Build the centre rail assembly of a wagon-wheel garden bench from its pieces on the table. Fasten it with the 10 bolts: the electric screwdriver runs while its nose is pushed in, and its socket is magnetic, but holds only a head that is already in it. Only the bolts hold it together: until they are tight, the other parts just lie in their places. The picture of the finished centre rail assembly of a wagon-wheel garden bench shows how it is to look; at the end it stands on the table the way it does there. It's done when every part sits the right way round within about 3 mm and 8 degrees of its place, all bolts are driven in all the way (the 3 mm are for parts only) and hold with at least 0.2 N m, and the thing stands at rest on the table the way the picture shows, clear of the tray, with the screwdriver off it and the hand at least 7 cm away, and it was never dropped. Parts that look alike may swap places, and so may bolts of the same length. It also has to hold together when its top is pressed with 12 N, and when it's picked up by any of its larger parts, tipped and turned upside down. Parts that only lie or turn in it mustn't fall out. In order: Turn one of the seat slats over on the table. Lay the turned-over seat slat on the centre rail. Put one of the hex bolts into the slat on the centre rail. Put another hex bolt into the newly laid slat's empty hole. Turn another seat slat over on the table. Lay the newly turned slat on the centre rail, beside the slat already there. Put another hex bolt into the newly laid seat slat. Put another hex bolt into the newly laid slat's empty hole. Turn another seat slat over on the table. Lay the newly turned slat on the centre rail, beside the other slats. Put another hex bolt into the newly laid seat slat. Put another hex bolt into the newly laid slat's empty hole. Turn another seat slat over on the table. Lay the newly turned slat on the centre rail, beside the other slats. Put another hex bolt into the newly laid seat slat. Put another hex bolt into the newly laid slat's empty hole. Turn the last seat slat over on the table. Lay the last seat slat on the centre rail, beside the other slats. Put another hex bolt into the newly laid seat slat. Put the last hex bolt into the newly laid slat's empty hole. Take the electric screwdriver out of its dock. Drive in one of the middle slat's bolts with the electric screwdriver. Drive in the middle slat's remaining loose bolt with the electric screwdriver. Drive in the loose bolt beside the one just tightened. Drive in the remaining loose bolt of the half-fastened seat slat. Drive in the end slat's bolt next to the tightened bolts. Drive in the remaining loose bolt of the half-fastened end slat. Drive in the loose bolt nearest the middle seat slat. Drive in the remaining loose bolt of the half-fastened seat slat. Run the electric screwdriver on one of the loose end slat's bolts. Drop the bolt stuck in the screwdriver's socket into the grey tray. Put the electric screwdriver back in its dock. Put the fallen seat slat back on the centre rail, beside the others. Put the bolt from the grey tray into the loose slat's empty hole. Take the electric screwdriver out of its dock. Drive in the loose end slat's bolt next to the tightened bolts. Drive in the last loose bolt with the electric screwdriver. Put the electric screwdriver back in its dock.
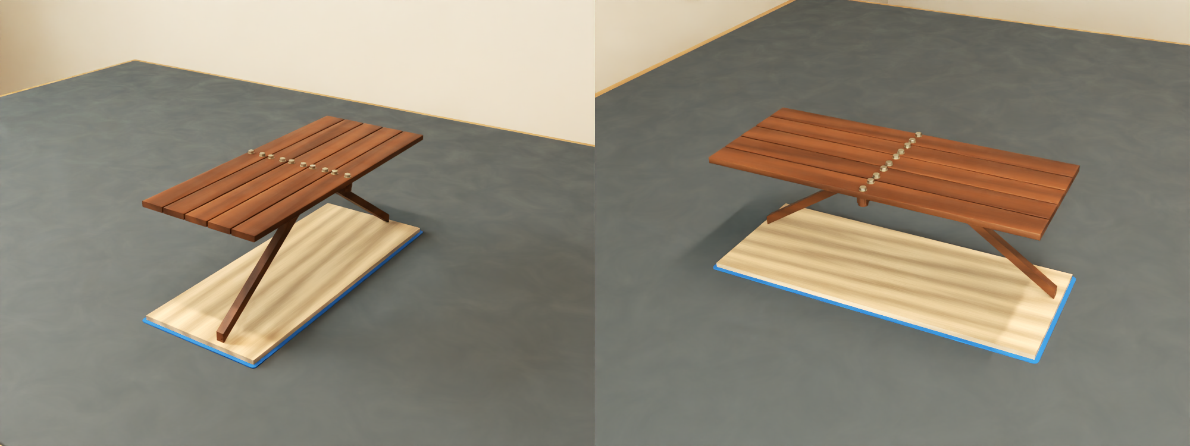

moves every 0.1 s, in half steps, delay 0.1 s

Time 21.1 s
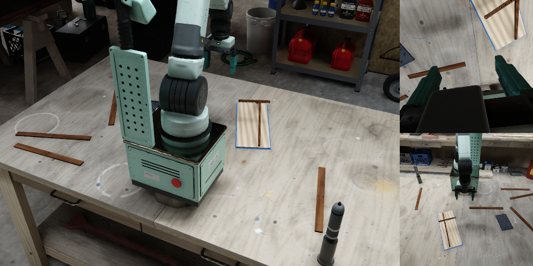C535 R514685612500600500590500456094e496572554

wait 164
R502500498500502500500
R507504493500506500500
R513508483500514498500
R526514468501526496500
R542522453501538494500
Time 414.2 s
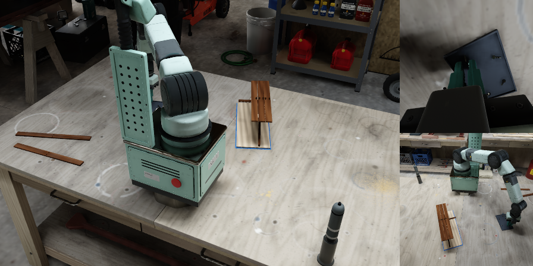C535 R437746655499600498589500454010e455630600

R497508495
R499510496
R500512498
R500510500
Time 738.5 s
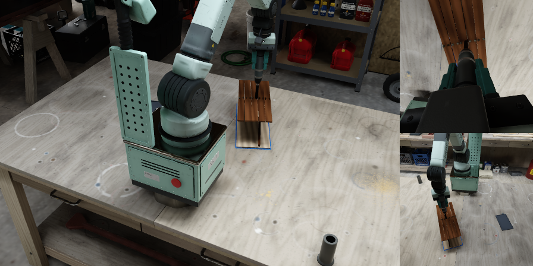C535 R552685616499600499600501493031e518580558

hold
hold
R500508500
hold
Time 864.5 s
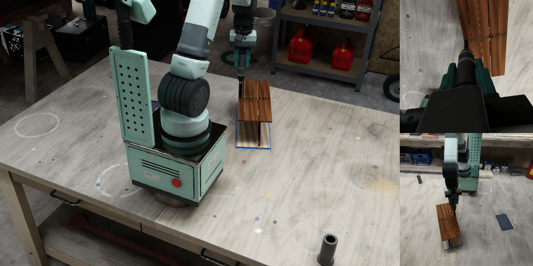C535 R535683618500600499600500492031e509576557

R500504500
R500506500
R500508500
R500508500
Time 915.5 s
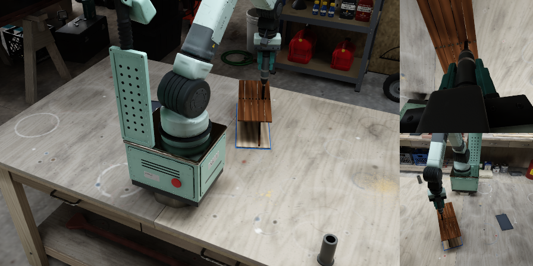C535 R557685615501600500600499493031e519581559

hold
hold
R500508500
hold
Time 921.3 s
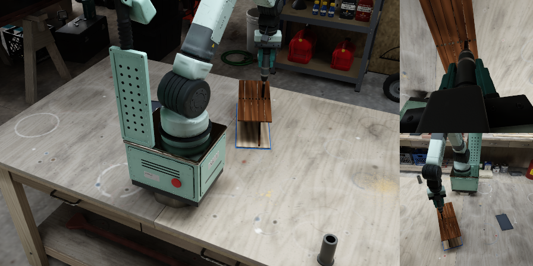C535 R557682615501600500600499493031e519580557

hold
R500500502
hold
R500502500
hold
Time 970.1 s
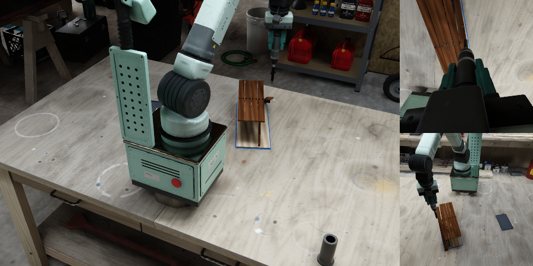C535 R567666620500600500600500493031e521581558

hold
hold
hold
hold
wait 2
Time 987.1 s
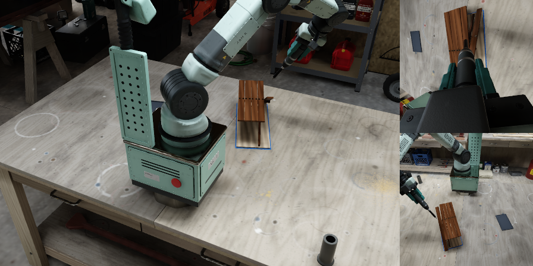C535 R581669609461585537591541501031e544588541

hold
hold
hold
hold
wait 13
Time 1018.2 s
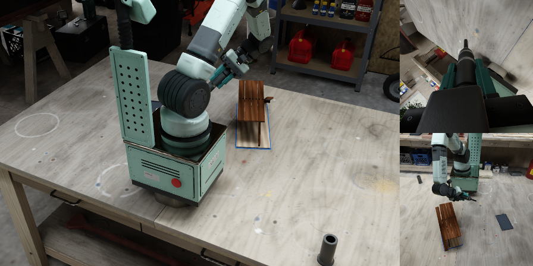C535 R513692597429567481570570486031e529589563

R569484407488494500500
R572482402487494498500
R574482400489494496500
R574484400489494496500
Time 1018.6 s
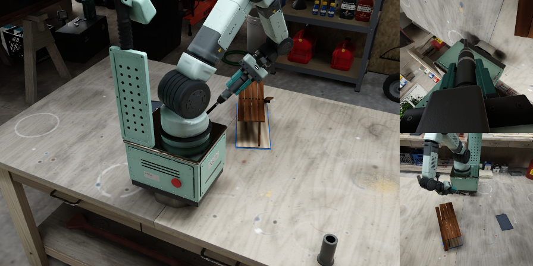C535 R525689580430567474571568483031e532587558

R572484400489494494500
R568484401488494492500
R564484400488492492500
R562488402490492490500
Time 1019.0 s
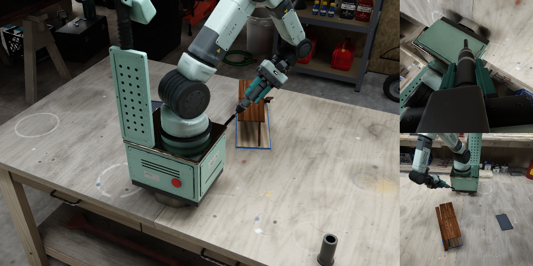C535 R540685559434568467575563481031e534584550

R562492402490494490500
R560494402491494487500
R562494400491494485500
R559490399493496485500
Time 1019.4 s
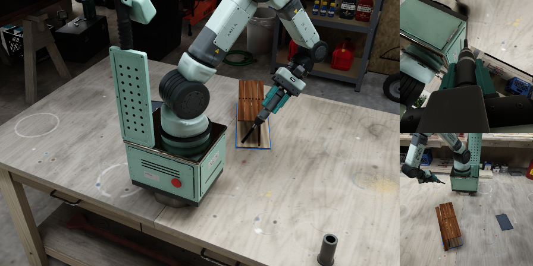C535 R552684539442571460581556481031e535583544

R559490395495498485500
R555492395497502484500
R550494392498504482500
R546494391500508482500
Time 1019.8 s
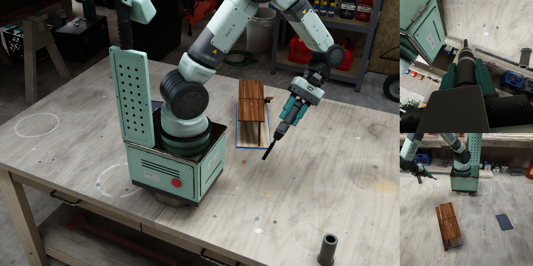C535 R564682518450575458586546479031e536581536

R542496394504510479500
R541494396506514478500
R539492397507516476500
R538494395511520475500
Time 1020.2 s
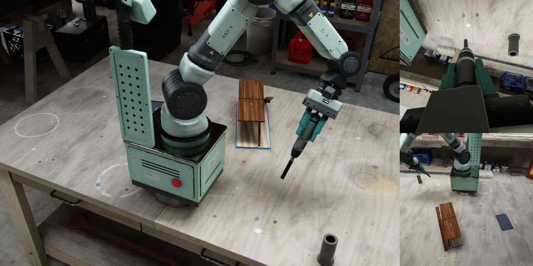C535 R572681496458584465590533472031e536579527

R535496397513522473500
R530494394515524473500
R528490395517524470500
R527492389518526468500
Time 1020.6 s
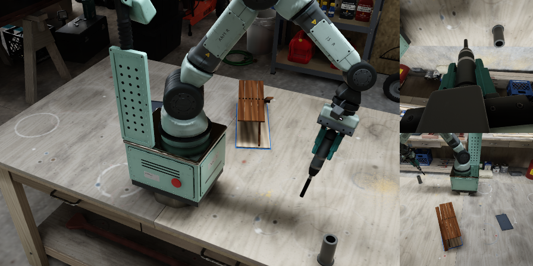C535 R579680474471594480590520460031e535578515

R524500395516524466500
R524508393514522467500
R521518410513518471500
R512532438508512480500
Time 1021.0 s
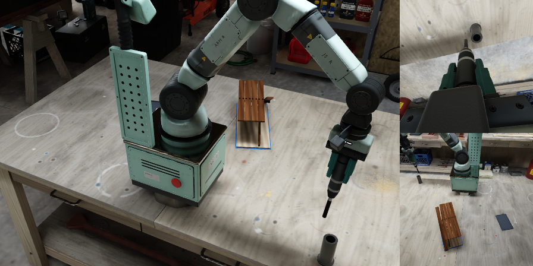C535 R585682450494600496584503446031e535581496

R503540465504508489500
R501536485
R501522496
hold
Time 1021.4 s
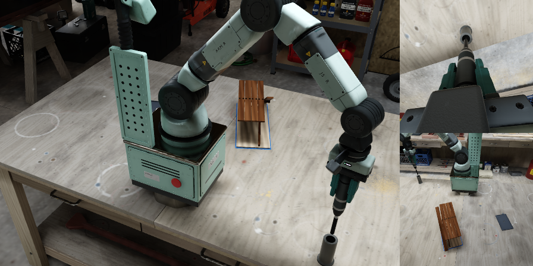C535 R585689445498600498582500443031e537584491

hold
R500498500
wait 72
R498500500
R498506500
R498514500
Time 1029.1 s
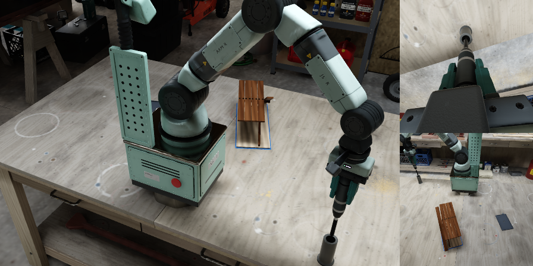C535 R585689445498600498582500443031e537584491

R500522500
R500528498
R500536498
R500544498
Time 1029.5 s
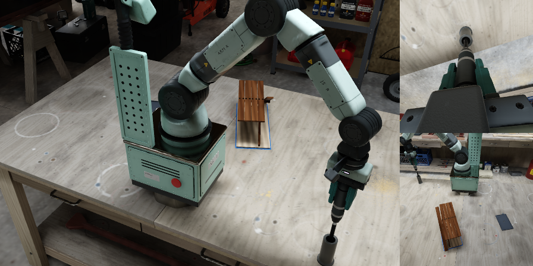C535 R585695445498600498582500443031e539585490

R500548498
R500548498
R500544500
R500540502
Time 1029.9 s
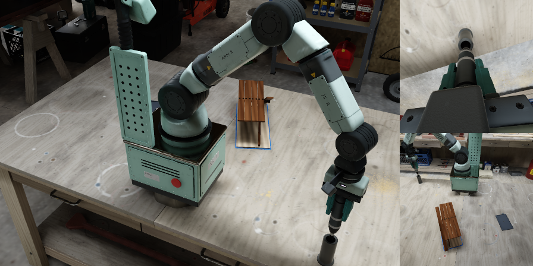C535 R585705445498600498582500443031e542590487

R500530502
R500524500
R500516498
R498510500
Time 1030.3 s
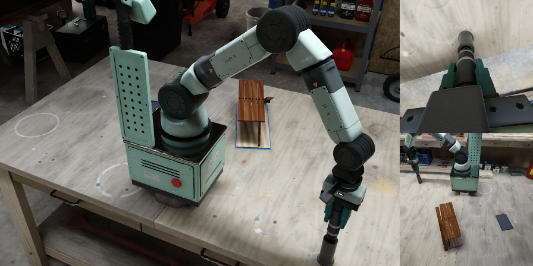C535 R585711445498600498582500443031e545593485

R498504500
R500500500
hold
hold
hold
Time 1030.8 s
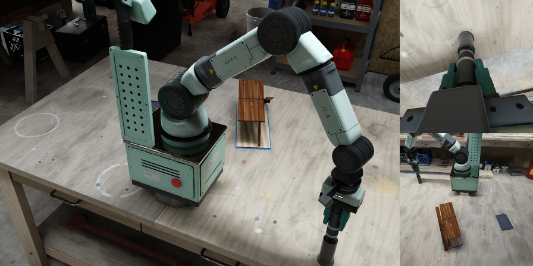C535 R585713445498600498582500443031e546594485

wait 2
R500500500
R500504500
R500504500
R500504500
R500504500
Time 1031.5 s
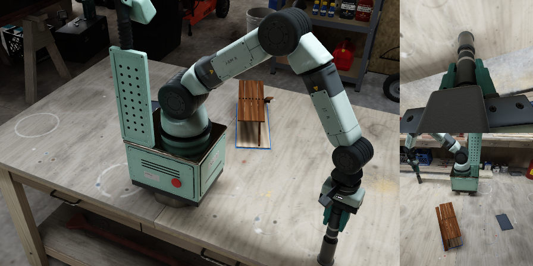C535 R585714445498600498582500443031e546595484

hold
R500502500
R498504500
R500498500
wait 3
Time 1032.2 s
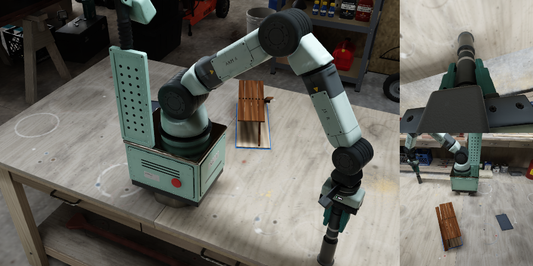C535 R585714445498600498582500443031e546595484

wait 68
R498500500500500500539
hold
hold
hold
hold
hold
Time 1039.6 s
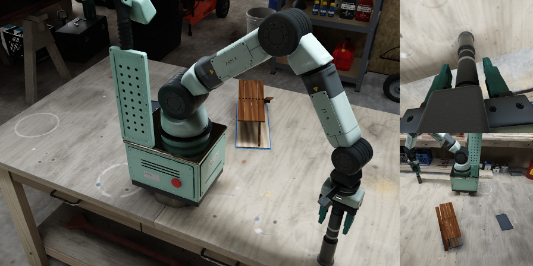C535 R585714445499600498582500443062e546595484

hold
R500494500
R500484500
R502466500
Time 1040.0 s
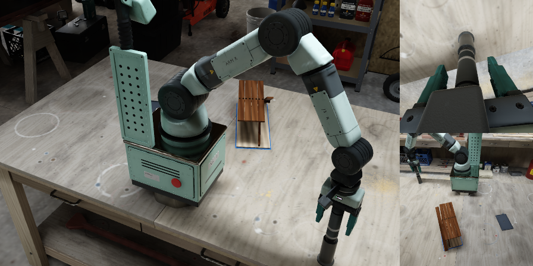C535 R585713445498600498582500443070e546594485

R502448500
R500428502
R496408503
R496398503
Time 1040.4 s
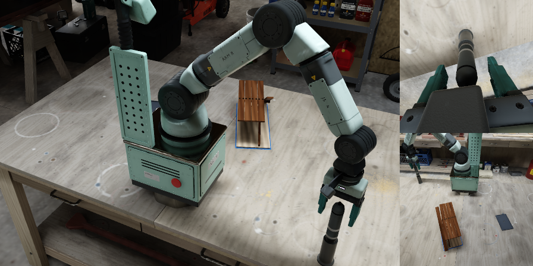C535 R585701445499600498582500443070e540587489

R495398507
R496418529500512500500
R493446558500526500500
R490476585500540500500
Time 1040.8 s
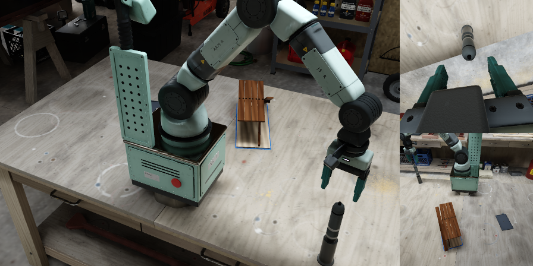C535 R584683448499600498580499441070e533580494

R492492604500548500500
R493500609500552500500
R491502610498552498500
R490506612498552498500
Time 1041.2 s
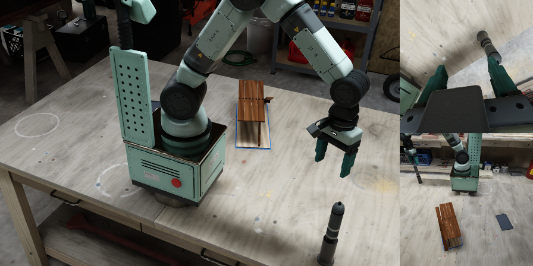C535 R582680467499600498558499418070e528575506

R490510614500552498470
R491516610500550500500
R491522610500552500500
R492524605500550498500
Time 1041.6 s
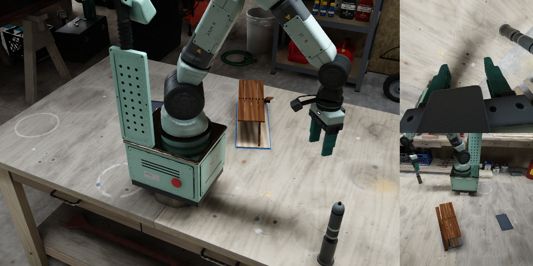C535 R580682491499600497524497403052e523571517

R493526607500552498500
R495530607500550498500
R495534607500550498500
R495534601498550498500
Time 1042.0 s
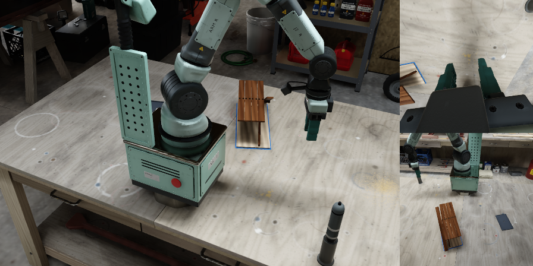C535 R579688513499600496488496401040e523572527

R495536601500550500500
R494538605500548498500
R492536604500548498500
R488540606500548498500
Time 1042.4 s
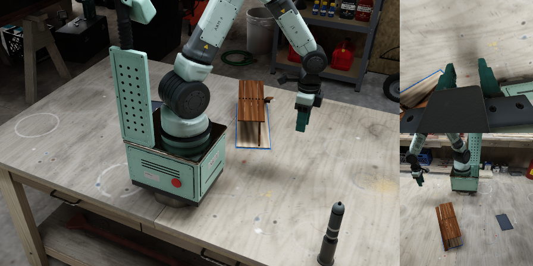C535 R578695534498600495454495411040e525575540

R490542606499550496500
R490544604499548496500
R488544602499546496500
R486548605499546496500
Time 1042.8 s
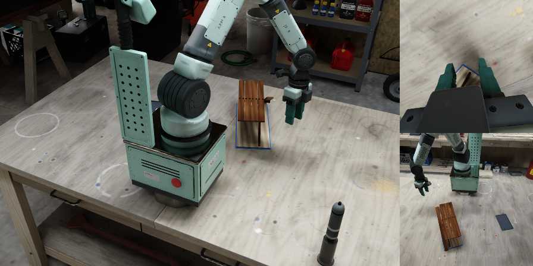C535 R575705559499600494424495436040e525584560

R487548598499546494500
R487550600497546495500
R489550600497546495500
R491556598497544496500
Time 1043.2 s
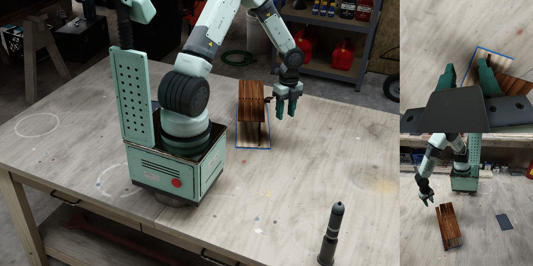C535 R572714577500600493408497460040e522592573

R493560587499540496500
R492562563499530496500
R493558536500520498500
R496546513500510498500
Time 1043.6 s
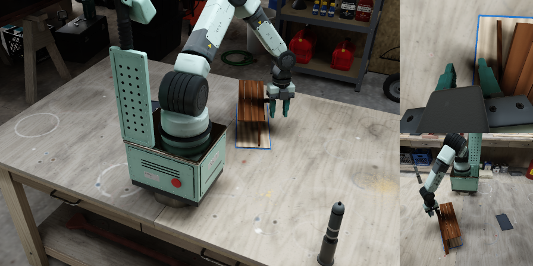C535 R570728595500600491401499489040e518609589

R500532502
R500516500
hold
hold
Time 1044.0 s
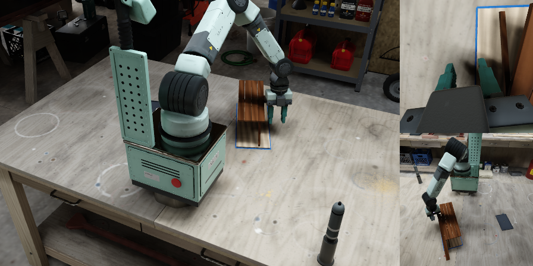C535 R570734596501600490400500492040e519612590

hold
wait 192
R500500498
R501500496
R500496492
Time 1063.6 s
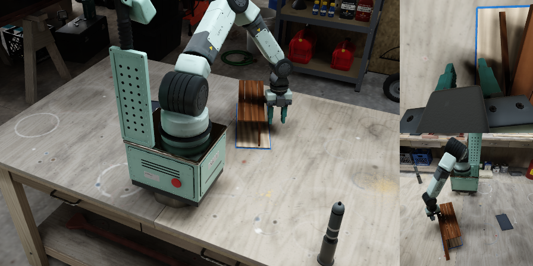C535 R570734596501600490400500492040e519611590

R499490486
R500482482
R501470484
R500460488
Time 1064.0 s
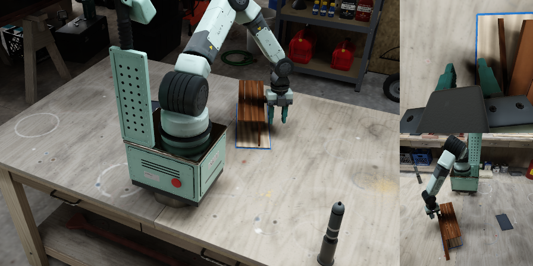C535 R570731593501600491400500492040e520609589

R498450492
R502442498
R500436502
R499434506496502501500
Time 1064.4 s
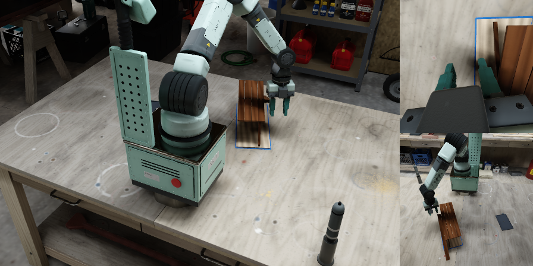C535 R570720592501600491400500492040e516602586

R494436513490504500500
R489444525484506499500
R483460538478508500500
R481476549473510499500
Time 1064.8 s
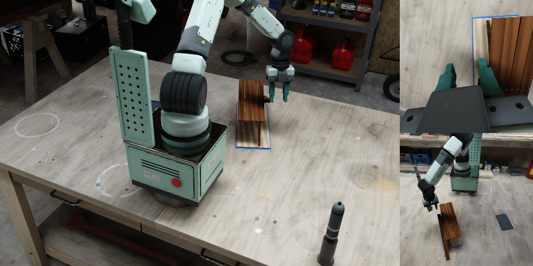C535 R568706597500598480400500496040e506599587

R480490555471512500500
R482500554471512500500
R485508546474510501500
R485512536478508502500
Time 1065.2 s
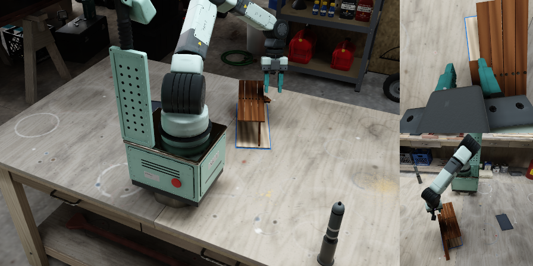C535 R565705606499593463400500503040e502609595

R488518521484506501500
R492520510
R494518501496502501500
R498510498
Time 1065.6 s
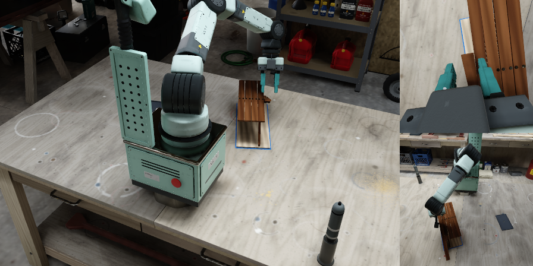C535 R562709610497589454400500507040e502619600

R500506498
hold
hold
hold
hold
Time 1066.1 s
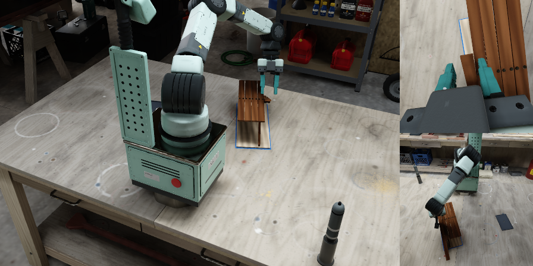C535 R562710610496589454400500507040e502619600

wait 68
R500500500500500500494
R500502498
R499508496
R498516492
R498520490
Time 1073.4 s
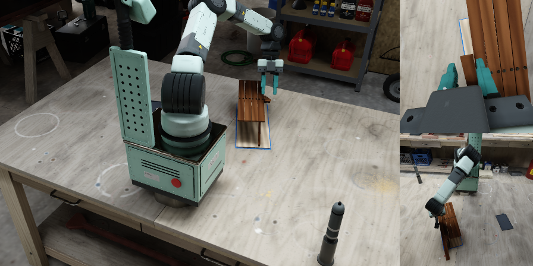C535 R562711609496589454400500507034e502620600

R498522490
R496520491
R498516492
R499510494
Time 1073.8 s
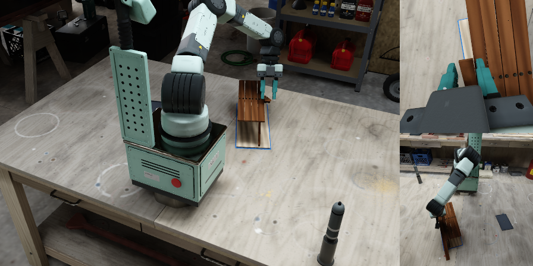C535 R562715607496589454400500507034e502621601

hold
hold
R502500500500500500466
hold
